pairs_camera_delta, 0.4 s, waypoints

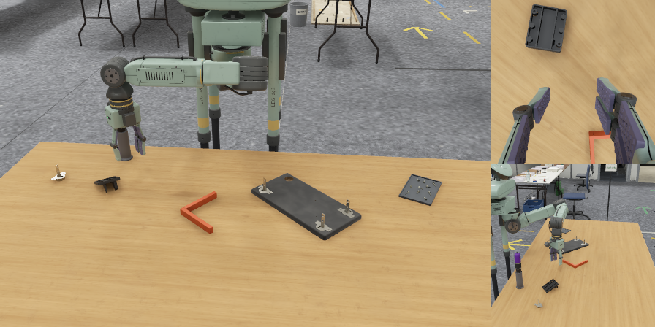R -347 -36 1361, 1 87 50, 78 -32 54, 60. Base. Camera 788, -1 -87 -50

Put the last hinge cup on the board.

position x=-143 y=-15 z=+46 rotation rx=-0.1 ry=-0.2 rz=+0.4
